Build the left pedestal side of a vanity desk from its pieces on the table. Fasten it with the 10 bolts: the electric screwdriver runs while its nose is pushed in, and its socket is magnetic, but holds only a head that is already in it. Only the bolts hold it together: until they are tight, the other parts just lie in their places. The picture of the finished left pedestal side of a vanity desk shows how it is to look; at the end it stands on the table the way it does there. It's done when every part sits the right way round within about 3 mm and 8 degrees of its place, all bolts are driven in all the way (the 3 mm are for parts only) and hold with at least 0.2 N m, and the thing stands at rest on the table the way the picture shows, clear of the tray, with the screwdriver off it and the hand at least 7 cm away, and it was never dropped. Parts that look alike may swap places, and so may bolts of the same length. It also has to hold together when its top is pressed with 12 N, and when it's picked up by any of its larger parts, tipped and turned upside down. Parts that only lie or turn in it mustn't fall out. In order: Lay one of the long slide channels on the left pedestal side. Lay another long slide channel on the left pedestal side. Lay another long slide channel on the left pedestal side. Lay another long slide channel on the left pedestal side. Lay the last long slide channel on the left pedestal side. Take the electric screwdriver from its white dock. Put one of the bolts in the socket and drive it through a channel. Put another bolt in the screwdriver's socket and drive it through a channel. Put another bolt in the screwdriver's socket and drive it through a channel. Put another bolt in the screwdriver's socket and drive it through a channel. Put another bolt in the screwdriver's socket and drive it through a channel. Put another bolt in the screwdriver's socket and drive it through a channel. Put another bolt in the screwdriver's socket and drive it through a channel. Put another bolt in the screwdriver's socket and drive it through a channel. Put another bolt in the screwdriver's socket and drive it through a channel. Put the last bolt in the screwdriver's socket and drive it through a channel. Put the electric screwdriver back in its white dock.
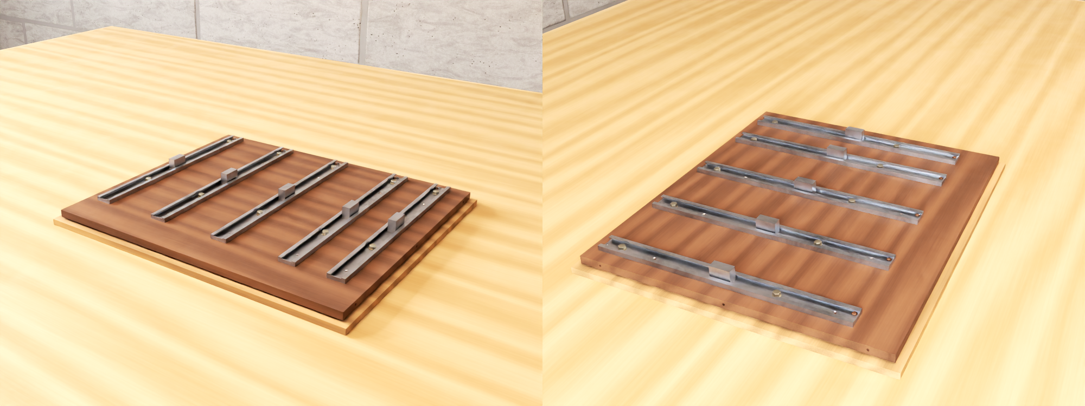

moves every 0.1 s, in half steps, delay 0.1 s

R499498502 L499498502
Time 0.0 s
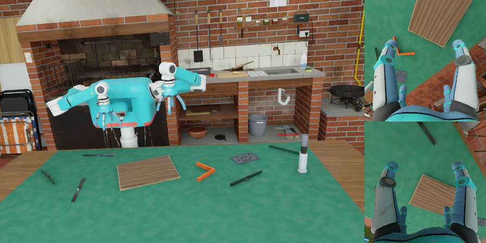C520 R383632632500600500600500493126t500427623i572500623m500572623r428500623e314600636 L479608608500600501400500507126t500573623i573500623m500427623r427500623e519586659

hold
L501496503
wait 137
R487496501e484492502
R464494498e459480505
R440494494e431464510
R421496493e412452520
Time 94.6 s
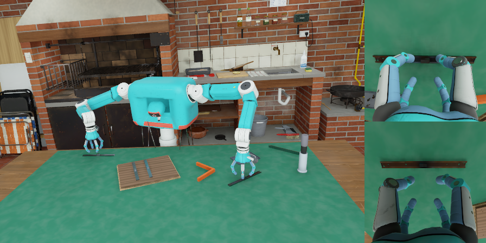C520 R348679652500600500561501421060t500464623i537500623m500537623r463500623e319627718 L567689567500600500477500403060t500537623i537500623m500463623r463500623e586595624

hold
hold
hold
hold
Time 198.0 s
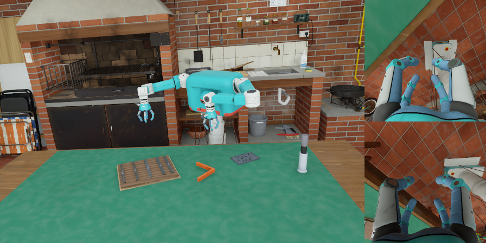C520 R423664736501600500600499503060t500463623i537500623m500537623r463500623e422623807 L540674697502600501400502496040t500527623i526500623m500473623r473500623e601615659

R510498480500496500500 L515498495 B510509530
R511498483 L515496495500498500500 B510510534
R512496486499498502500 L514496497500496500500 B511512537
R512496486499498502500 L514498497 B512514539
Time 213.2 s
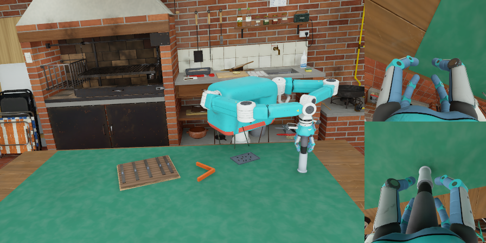C520 R646662574500600500590500545055t500466624i533500624m500534623r466500624e574611583 L677674642500600502463502407040t500527623i526500623m500473623r473500623e731614689

Rt500506500i494500500m500495500r506500500
Rt500506500i494500500m500495500r506500500
Rt500506500i494500500m500495500r506500500
Rt500506500i494500500m500495500r506500500
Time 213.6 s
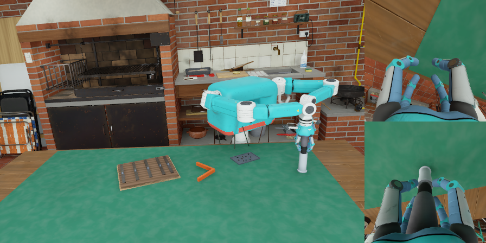C520 R646662574500600500590500545042t500473623i527500624m500528623r473500624e574611583 L677674642500600502463502407040t500527623i526500623m500473623r473500623e731614689

Rt500506500i494500500m500494500r506500500
Rt500506500i494500500m500494500r506500500
Rt500506500i494500500m500494500r506500500
Rt500501499i493500499m500494499r501500499
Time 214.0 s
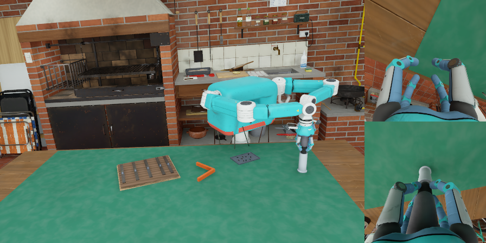C520 R646662574500600500590500545029t500480624i520500624m500522623r478500624e574611583 L677674642500600502463502407040t500527623i526500623m500473623r473500623e731614689

Rt500503498i496500498m500498499r504500498
Rt500512494i485500492m500485493r517500492
Rt500520489i474500484m500475485r528500484
Rt500524486i469500478m500469479r534500478
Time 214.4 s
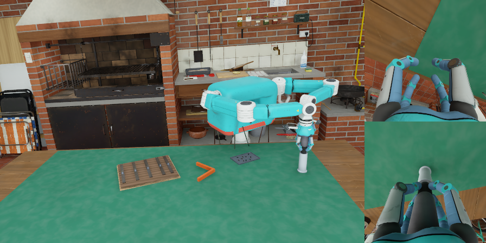C520 R646662574500600500590500545026t500481623i518500624m500520623r479500624e574611583 L677674642500600502463502407040t500527623i526500623m500473623r473500623e731614689

Rm500470480
Ri470500480
Rt500521487i471500480
hold
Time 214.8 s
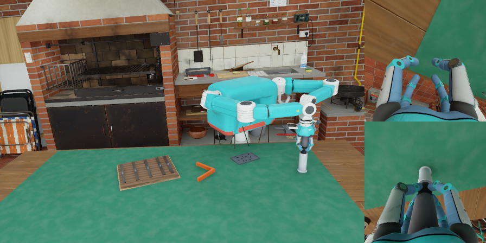C520 R646662574500600500590500545023t500483623i516500623m500519623r480500623e574611583 L677674642500600502463502407040t500527623i526500623m500473623r473500623e731614689

hold
hold
Rm499469480
Rm499469480
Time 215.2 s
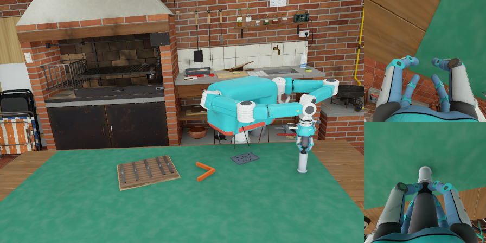C520 R646662574500600500590500545023t500483622i516500623m500519623r480500623e574611583 L677674642500600502463502407040t500527623i526500623m500473623r473500623e731614689

Rm499469480
Rm499469480
Rm499469480
Rt500521488i471500481m499469480
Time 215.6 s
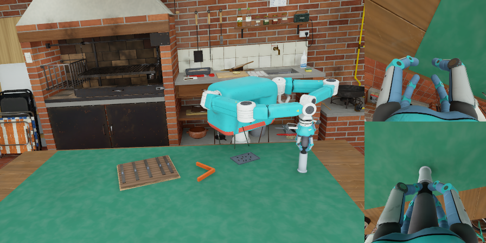C520 R646662574500600500590500545023t500483622i516500623m500519623r480500623e575611583 L677674642500600502463502407040t500527623i526500623m500473623r473500623e731614689

Rm499469480
Rm499469480
Rm499469480
Rm499469480
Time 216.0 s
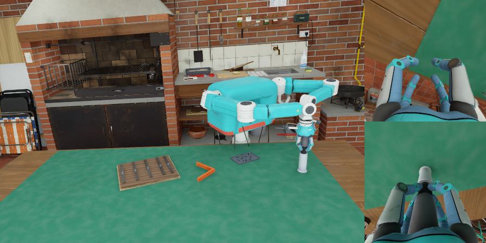C520 R646662574500600500590500545023t500483623i516500623m500519623r480500623e575611583 L677674642500600502463502407040t500527623i526500623m500473623r473500623e731614689

Rm499469480
Rm499469480
Rm498469480
Rm498469480
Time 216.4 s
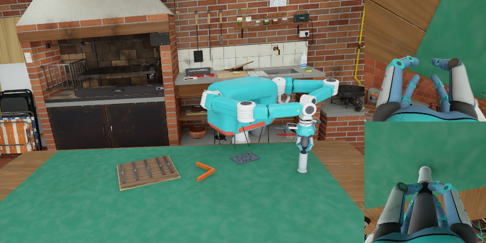C520 R646662574500600500590500545023t500483623i516500623m500519623r480500623e575611583 L677674642500600502463502407040t500527623i526500623m500473623r473500623e731614689

Rm498469480
Rm498469480
Rm498469480
Rm498469480
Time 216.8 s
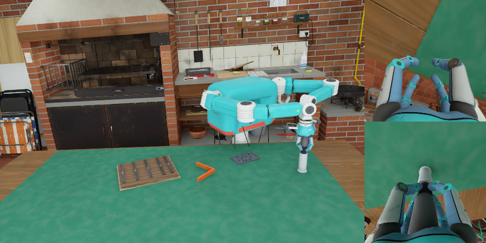C520 R646662574500600500590500545023t500483623i516500623m500519623r480500623e575611583 L677674642500600502463502407040t500527623i526500623m500473623r473500623e731614689

Rm498469480
Rm498469480
Ri471501481m498469480r533501478
Ri471501481m498469480r533501478
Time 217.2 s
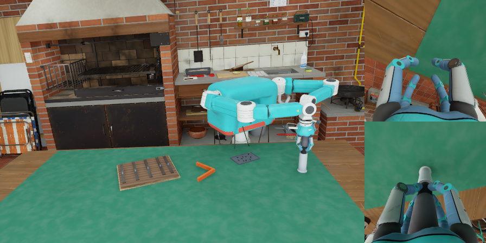C520 R646662574500600500590500545023t500483623i516500623m500519623r480500623e575611583 L677674642500600502463502407040t500527623i526500623m500473623r473500623e731614689

Ri471501481m498469480r533501478
Ri471501481m498469480r533501478
Ri471501481m498469480r533501478
R501488503i471501481m497469480r533501478
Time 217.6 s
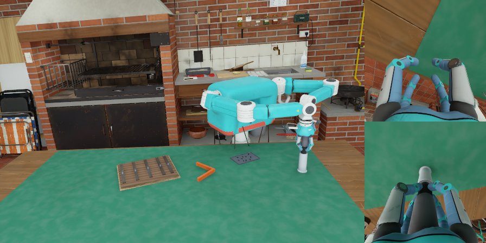C520 R646662574500600500590500545023t500483623i516500623m500519623r480500623e575611583 L677674642500600502463502407040t500527623i526500623m500473623r473500623e731614689

R501476503t499521488i471501481m497469480r533501478
R500462500t499521488i471501481m497469480r533501478
R499450497t499521488i471501481m497469480r533501478
R498440499t499521488i471501481m497469479
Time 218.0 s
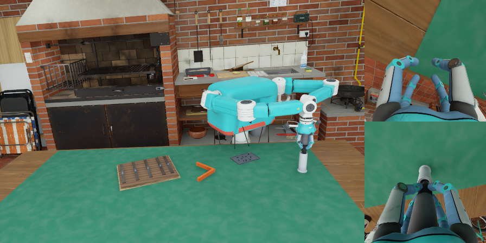C520 R647658574500600500589500545023t500483623i516500623m500519623r480500623e575609583 L677674642500600502463502407040t500527623i526500623m500473623r473500623e731614689

R497434501t499521488i471501481m497469479r533501477
R497430503t499521488i471501481m497469479r533501477e500458504
R498424504t499521488i471501482m497469480r533501478
R493422501t499521488i471501481m497469479r533501478
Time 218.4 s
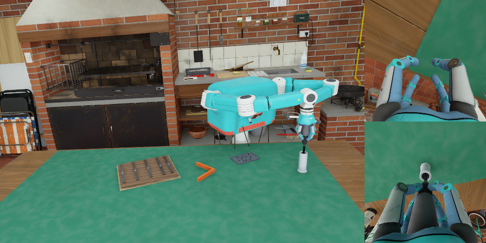C520 R646645574500600500590500545023t500483623i516500623m500519623r480500623e575601584 L677674642500600502463502407040t500527623i526500623m500473623r473500623e731614689

R482424497t499521488i471501481m497469479r533501478
R463432489t499521488i471501481m497469479r533501478
R446444484t499521488i471501481m497469479r533501478
R428458481t499521488i471501481m497469479r533501477e433472474
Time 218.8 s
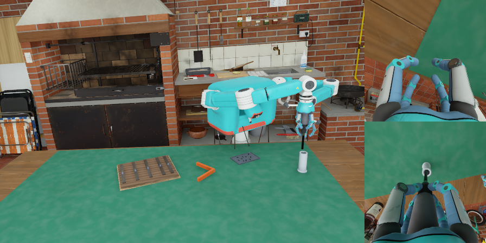C520 R644632573500600500589500545023t500483623i516500623m500519623r480500623e573593584 L677674642500600502463502407040t500527623i526500623m500473623r473500623e731614689

R414466477t499521488i471501481m497469479r533501477e416468474
R412472478t499521488i472501481m497469479r533501478
R417476481t499521488i472501481m497469479r533501478e420486480
R433482485t499521488i472501481m497469479r533501478e435480490
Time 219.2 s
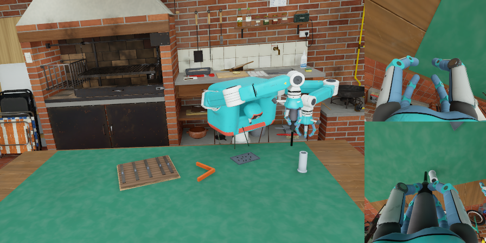C520 R626623568500600500590500545023t500483623i516500623m500519623r480500623e556588578 L677674642500600502463502407040t500527623i526500623m500473623r473500623e732615689

R453484489t499521488i472501481m497469479r533501478
R474488496t499521488i472501481m497469479r533501478
Rt499521488i472501482m496469479r533501478e488492502
Rt499520488i472501482m496469479r533501478
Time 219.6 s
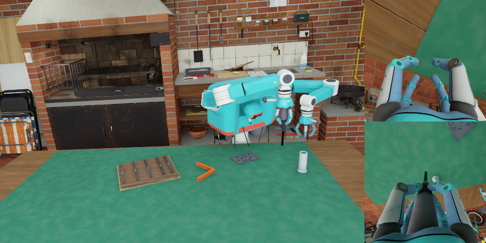C520 R615621565500600500589500545023t500483623i516500623m500519623r480500623e546586577 L677674642500600502463502407040t500527623i526500623m500473623r473500623e732614689

R499494502t499520488i472501482m496469479r533501478
Rt499520488i472501482m496469479r533501478
Rt499520488i472501482m496469479r533501478
Rt499520488i472501482m496469479r533501478
R503494503500498500500t499520488i472501482m496469479r533501478 L500498504500498500500 B497500507
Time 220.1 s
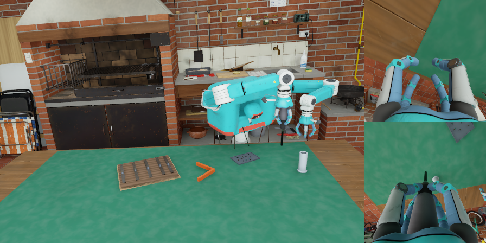C520 R614621565500600500590500545023t500483623i516500623m500519623r480500623e545585577 L677674642500600502463502407040t500527623i526500623m500473623r473500623e732614689

R517494507500496500500t499520488i472501482m496469479r533501478 L505498513500496500500 B490500521
R535494515498492499500t499520488i472501482m496469479r533501478 L514496530498492499500 B483500538
R551492523498488499500t499520488i472501482m496469479r533501478 L518494544498488499500 B478500551
R557494524500488500500t499520488i472501482m496469479r533501478 L522498546500488500500 B473501564
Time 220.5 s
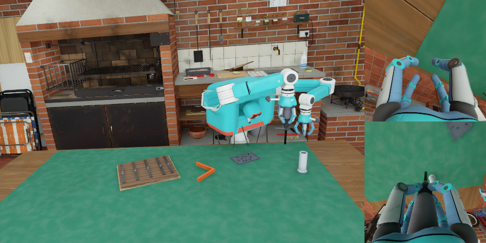C520 R622621571500600500585500552023t500483623i516500623m500519623r480500623e552585579 L679674653500600502471502404040t500527623i526500623m500473623r473500623e730614703

R555496523500488500500t499520488i472501482m496469479r533501478 L521498543500488500500 B470503572
R546496524500490500500t499520488i472501482m496469479r533501478 L515496541500490500500 B468504581
R539494527498492499500t499520488i472501482m496469479r533501478 L511496537500492500500 B469505587
R528494522498494499500t499520488i473501482m496469479r533501478 L508498527500494500500 B473507584
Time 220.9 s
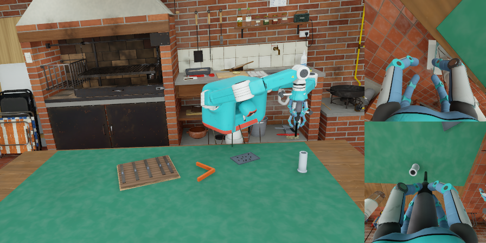C520 R644621593500600500571500571023t500483623i516500623m500519623r480500623e574585590 L679674686500600502494502400040t500527623i526500623m500473623r473500623e719611745

R512498507t499520488i473501482m496468478r533501477 B478509577
R492498492500502500500t499520488i473501482m496468478r533501477 L501496492500502500500 B484510567
R475496481501508498500t499520489i473501483m496469479r533501478 L499496476500508500500 B491512550
R463496469501512498500t499520488i473501482m496469479r533501478e458494465 L502498460502512501500 B494513529
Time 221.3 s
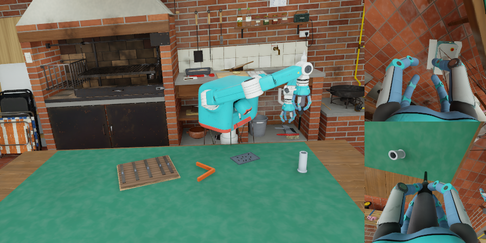C520 R655620613500600499557501582023t500483623i516500623m500519623r480500623e587585599 L674674710499600502512502401040t500527623i526500623m500473623r473500623e703610775

R450498458500514500500t499520489i473501483m496469479r533501478 L503498447502514501500e513510443 B491514512
R445494460500514500500t499520489i473501483m496468479r533501478 L496494453500514500500 B484514508
R458490480500510500500t499520489i473501483m496468479r533501478 L492494473499510497500 B476514513
R488494504t499520488i473501483m496468478r533501478 L494498498 B468512521
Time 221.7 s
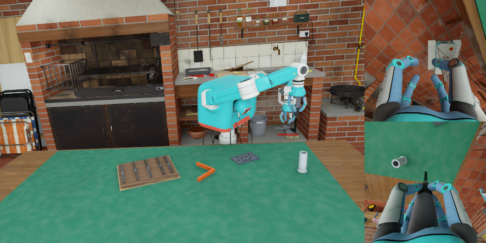C520 R645621608500600500564500577023t500483623i516500623m500519623r480500623e575584594 L672674704499600502503502400040t500527623i526500623m500473623r473500623e701612769

R507494509500498500500t499520489i473502483m496469479r533501478 L501498509498498499500 B460511523
R506494507t499520488i473502483m496469479r533501478 L498496510 B454510523
R500494504500498500500t499520488i473502483m496469478r533501478 L495496507500498500500 B448509524
R499496502t499520488i473502483m496468478r533501478 L497498503 B441508524
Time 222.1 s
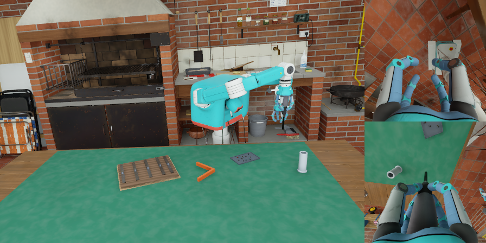C520 R632621619500600500565500576023t500483623i516500623m500519623r480500623e563584604 L659674714499600502502502400040t500527623i526500623m500473623r473500623e690612779

Rt499520488i473502483m496469479r533501478 L495498502 B437507524
R496494500t499520488i473502483m495469479r533501478 L494496500 B434505524
R496494498t499520488i473502483m495469479r533501478 B430504524
R494494498t499520488i473502483m495469479r533501478 L496496498 B428503525
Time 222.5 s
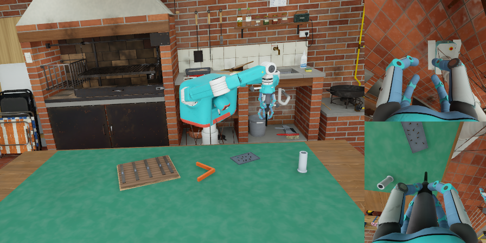C520 R612621636500600500564500577023t500483623i516500623m500519622r480500623e543584621 L639674732499600502503502400040t500527623i526500623m500473623r473500623e670613796

R494494500t499520488i474502483m495469479r533501478 L494496500 B427501525
R494496498t499520488i474502483m495469479r533501478 L494498498 B426500524
R493496497t499520488i474502483m495469479r533501478 L495498496 B426500521
R490494494t499520488i474502483m495469479r533502478 L494496493 B429499519
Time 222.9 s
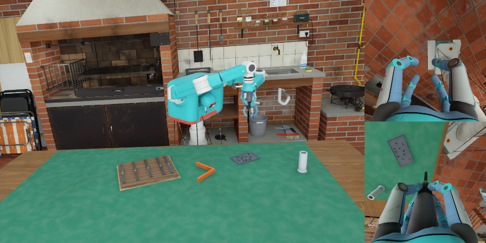C520 R590621656500600500564500577023t500483623i516500623m500519622r480500623e521584641 L616674752499600502504502400040t500527623i526500623m500473623r473500623e647613816

R490494494t499520488i474502483m495469479r533502477 L495496491 B433499518
R492496494500502500500t499520489i474502484m495469479r533502478 L498498490500502500500 B436498516
R490496494t499520489i474502484m495469479r533502478 L497498492 B441498515
R492496494500502500500t499520488i474502484m495469479r533502478 L496498494 B446498512
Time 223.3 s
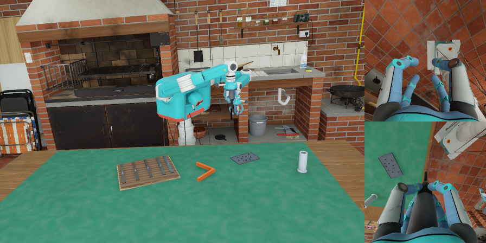C520 R567620674500600500563500578023t500483623i516500623m500519622r480500623e499584658 L593674770499600502505502400040t500527623i526500623m500473623r473500623e624614834

R492494494t499520488i474502484m495469479r533502478 L497496492500502500500 B454498510
R493498495500502500500t499520488i474502484m495469479r533502478 L499498491 B461498509
R493498495t499520488i474502484m495469479r533502478 L499498493 B468498508
R493496497t499520488i474502484m495469479r533502478 L497498497 B476498507
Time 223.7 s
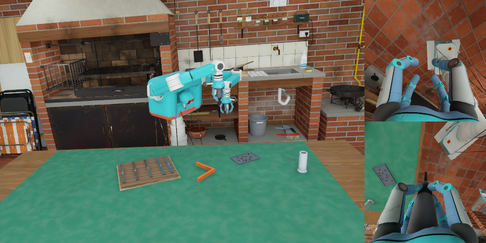C520 R552620686500600500563500578023t500483623i516500623m500519622r480500623e482584670 L578674782499600502504502400040t500527623i526500623m500473623r473500623e608614847

R494496498500502500500t499520489i474502484m495469479r533502478 L499498497500502500500 B484498505
R497496497t499520489i474502484m495469479r533502478 L500498496 B492499503
R493496495500502500500t499520489i474502484m495469479r533502478 L499498493500502500500 B498499499
R489496491500502500500t499520488i474502484m495469479r533502478 L500498489500502500500 B502499493
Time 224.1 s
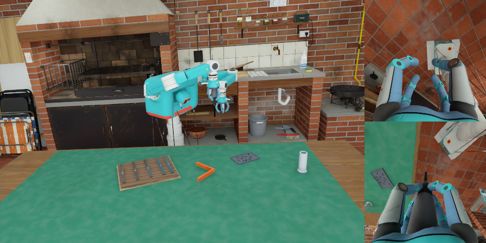C520 R545620692500600500563500577023t500483623i516500623m500519622r480500623e477584674 L571674788499600502504502400040t500527623i526500623m500473623r473500623e602614852

R480496490500504500500t499520488i474502484m495469479r533502478 L497498486500504500500 B504499483
R474496485500508500500t499520488i474502484m495469479r533502478 L494498478500508500500 B506498472
R465496481500508500500t499520488i475502484m495469479r533502478 L492496473498510499500 B508498464
R467496480500508500500t499520488i475502484m495469479r533502477 L493496471498508499500 B510496459
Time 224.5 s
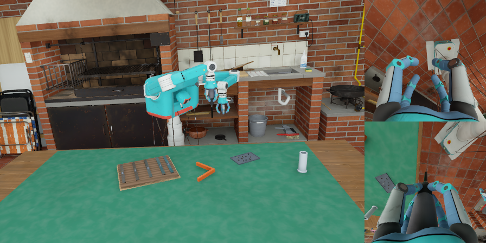C520 R538620686500600500569500573023t500483623i516500623m500519622r480500623e469585672 L571674780499600502497502400040t500527623i526500623m500473623r473500623e605615842

R472496484500506500500t499520488i475502484m495469479r533502477 L493498475500506500500 B511495454
R475496487500504500500t499520489i475502485m495469479r533502478 L491498479 B512493452
R480496492500504500500t499520489i475502485m495469479r533502478 L491498485500504500500 B514491450
R483494493t499520489i475502485m495469479r533502478 L490496487 B516489449
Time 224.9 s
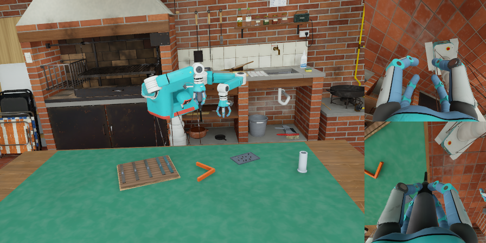C520 R521621673500600500580500559023t500483623i516500623m500519622r480500623e448585669 L570674760500600502479502402040t500527623i526500623m500473623r473500623e614616813

R486494492500502500500t499520488i475502484m494469479r533502477 L491496490 B517486449
R488496493t499520488i475502484m494469479r533502477 L490498494 B517484449
R488494497t499520489i475502485m494469479r533502478 L489498495 B518482447
R486496496t499520489i475502485m494469479r533502478 L488498493500502500500 B518479444
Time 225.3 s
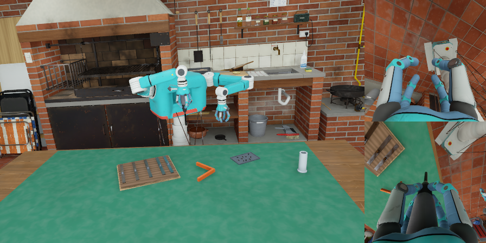C520 R493621660500600500593500536023t500483623i516500623m500519622r480500623e424585673 L562674731500600502455502411040t500527623i526500623m500473623r473500623e619617774

R482496497500502500500t499520489i475502485m494469479r533502478 L486496492 B519477441
R479496498t499520488i475502485m494469479r533502477 L483496493500502500500 B519474441
R481494499500502500500t499520488i475502485m494469479r533502477 L485496494 B519471440
R483496499t499520488i475502485m494469479r533502478 L484498496 B518468440
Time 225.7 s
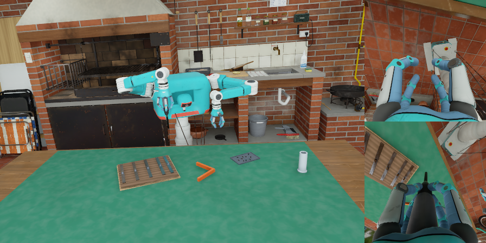C520 R468621653500600500599500516023t500483623i516500623m500519622r480500623e401586683 L551674707501600502437502423040t500527623i526500623m500473623r473500623e615617732

R485494500t499520488i476502485m494469479r533502478 L486498498 B518465441
R489494500t499520488i476502485m494469479r533502477 L488496502 B517463444
R494496500t499520488i476502485m494469479r533502477 L492496503 B517460446
R494496498500498500500t499520489i476502486m494469479r533502478 L493496506 B516457450
